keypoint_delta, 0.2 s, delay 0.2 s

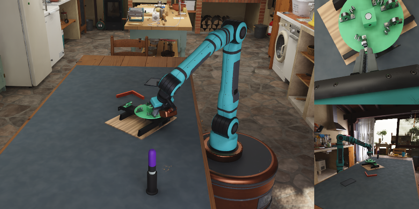R 2 732 1448, -28 86 42, 84 0 55, 6. Base. Camera 846, 0 43 90, 100 -1 0

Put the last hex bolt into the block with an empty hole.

R500503500505499504495499497
